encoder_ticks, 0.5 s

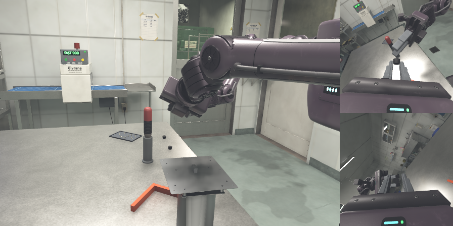R joints 28 99 -73 128 41 14 134, 479 -251 302, 80 60 6, 32 -34 -88, 30. L joints 88 19 -89 89 -33 17 48, 495 -201 295, -2 -86 -51, -87 27 -42, 17. Torso joints 710. Base. Camera 681 396 447, -26 -93 -25, -96 27 3
2364,3179,1221,3505,2518,2208,3576,30,3052,2260,1036,3061,1672,2246,2594,17,710,0,0,2048

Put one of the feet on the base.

2326,3278,1199,3419,2494,2329,3532,30,3189,2273,944,3080,1575,2252,2405,0,710,0,0,2048
